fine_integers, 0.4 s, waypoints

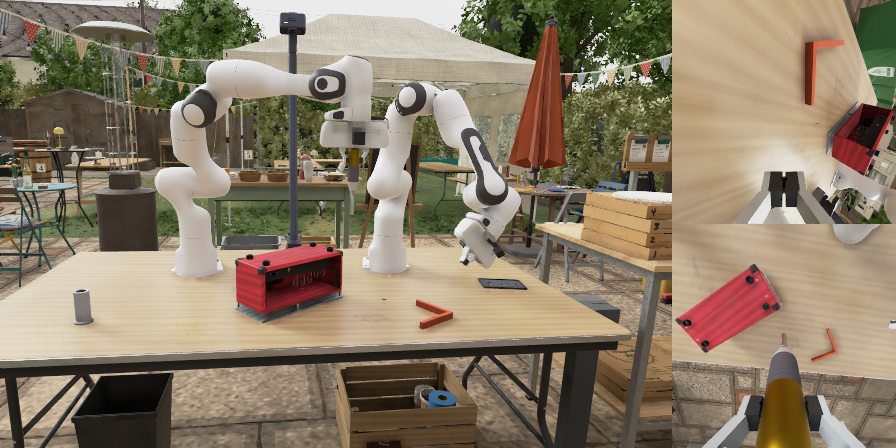R 414 156 1205, -3 -1 -100, -10 99 0, 34. L 387 536 883, 23 -63 -74, 30 -67 67, 2. Camera 1767 -81 1281, -97 14 -19, 13 99 2
41436,15586,120456,1617,-31052,93,3373,38661,53605,88282,23564,4847,1385,222

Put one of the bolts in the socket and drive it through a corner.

40989,24073,118413,1681,-31110,-7,2371,39075,47466,90381,19562,9129,-946,487
